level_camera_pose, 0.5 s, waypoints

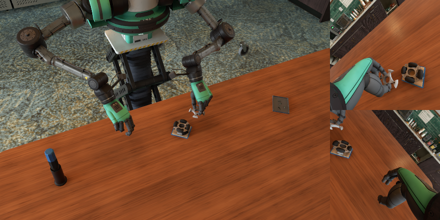R -151 927 833, 0 100 0, 73 0 -68, 40, tips 15 19 124, 24 74 125, 7 75 125, -10 40 66, -21 39 60. L 159 953 966, -1 100 0, -48 -1 88, 15, tips 15 -25 124, 15 -65 125, 6 -45 62, -10 -43 56, -22 -42 50. Base. Camera 1810, 1 70 71, 100 -2 0
R462732458500600500573500432040t500500500i500500500m500500500r500500500l500500500 L540738492499600500452499588015t500500500i500500500m500500500r500500500l500500500 B500500500

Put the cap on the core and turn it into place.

L524740483499600500456500590000t501487497i502513496m500500501
